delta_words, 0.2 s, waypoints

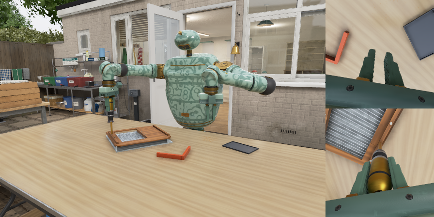R -293 228 1216, 0 100 0, -42 0 -91, 30. L 230 259 1082, 0 100 0, 100 0 -9, 18. Base. Camera 1182, 0 19 98, 100 2 0

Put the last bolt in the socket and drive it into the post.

R left 2 down 6 away 1 tipaway 0 close 13 L left 1 B500500500
